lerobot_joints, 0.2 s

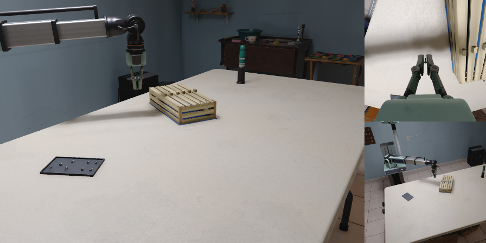R joints -50 93 142 142 2 -93 95, 522 578 121, -3 3 -100, 71 70 0, 6. Torso joints 580. Base. Camera 1403 -390 449, -53 77 -35, 82 57 -1
{"j1.pos": -49.7, "j2.pos": 92.9, "j3.pos": 142.4, "j4.pos": 142.4, "j5.pos": 2.5, "j6.pos": -93.0, "j7.pos": 95.4, "grip.pos": 6, "t1.pos": 580.0, "forward.pos": 0.0, "left.pos": 0.0, "turn_left.pos": 0.0}

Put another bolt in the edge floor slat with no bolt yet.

{"j1.pos": -55.9, "j2.pos": 93.0, "j3.pos": 160.7, "j4.pos": 160.6, "j5.pos": -4.8, "j6.pos": -94.1, "j7.pos": 98.2, "grip.pos": 0, "t1.pos": 580.0, "forward.pos": 0.0, "left.pos": 0.3, "turn_left.pos": 0.0}
